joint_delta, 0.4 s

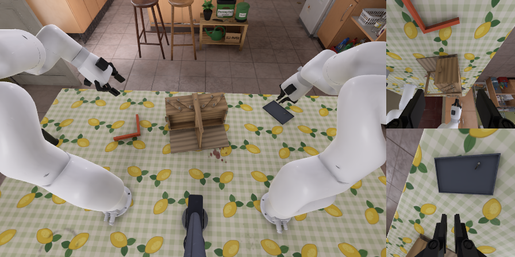R joints 15 8 -30 126 26 43 23, 545 -414 138, 16 20 -97, -81 -54 -25, 11. L joints 20 -4 -40 120 31 78 61, 479 353 256, 0 -57 -82, 100 0 0, 75. Camera -89 3 796, 55 2 -83, 4 -100 0

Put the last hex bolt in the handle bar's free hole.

R518669429384475536693499 L500501500500501501499500
